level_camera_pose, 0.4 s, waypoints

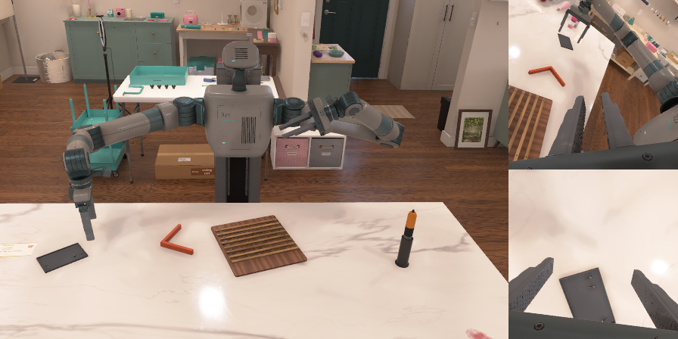R -542 898 1310, 4 100 3, 25 2 -97, 118. L 126 625 1548, -91 42 -3, -33 -65 69, 24. Base. Camera 1775, 1 45 89, 100 -3 0
R365724578504600503525502403118 L531656637409542497467435569024 B500500500

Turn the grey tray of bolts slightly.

R340724572500600501564501423118 L531656637409542497468435569024
